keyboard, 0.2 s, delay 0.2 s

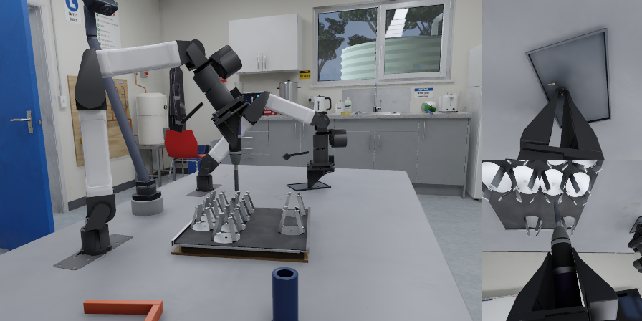R -27 109 927, 55 83 7, -11 0 99, 33. L 258 328 1356, 2 100 0, 22 -1 98, 12. Camera 344, 0 16 99, 100 3 0

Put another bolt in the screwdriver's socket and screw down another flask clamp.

R> x10 L> x9
